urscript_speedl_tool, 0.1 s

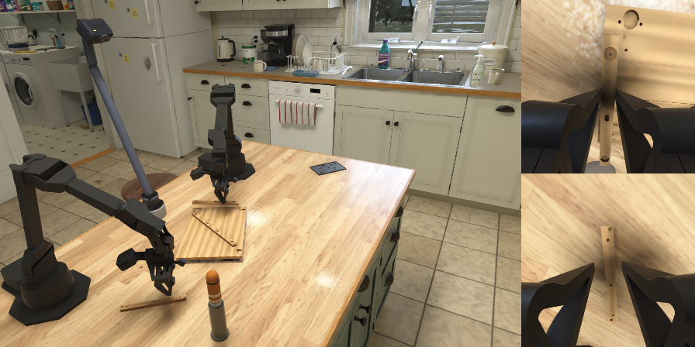R -295 737 800, -2 100 1, 19 1 -98, 32. L -182 725 1263, -3 100 1, 2 1 -100, 14. Camera 784, -2 44 90, 100 5 0

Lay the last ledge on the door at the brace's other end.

speedl(in_tool([0.015, 0.005, 0.007, -0.03, 0.07, -0.03]), a=5) # right
rq_move(133) # right
speedl(in_tool([0.003, 0.030, 0.007, -0.02, 0.07, 0.03]), a=5) # left
rq_move(216) # left
